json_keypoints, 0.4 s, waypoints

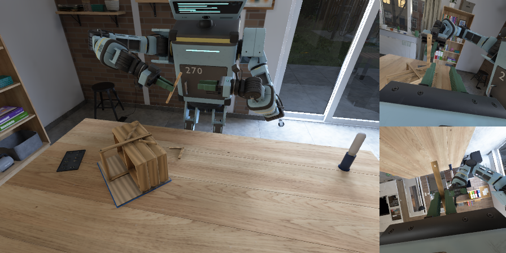R 454 -76 1148, 1 90 -44, -100 1 0, 12. L 403 40 1149, 0 -100 -1, -100 0 0, 34. Base. Camera 1213 162 1468, -82 -18 -54, -21 98 0
{"right": {"points": [453.2, -183.8, 1200.3, 470.0, -76.2, 1147.6, 438.2, -75.9, 1147.6]}, "left": {"points": [403.0, 159.7, 1149.7, 375.6, 39.8, 1149.1, 430.0, 39.7, 1149.0]}, "base": [0.0, 0.0, 0.000]}

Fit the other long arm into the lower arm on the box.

{"right": {"points": [518.7, -188.2, 1170.7, 533.8, -119.3, 1072.6, 504.9, -118.8, 1072.7]}, "left": {"points": [403.2, 159.8, 1149.7, 375.7, 39.9, 1149.0, 430.2, 39.7, 1149.0]}}
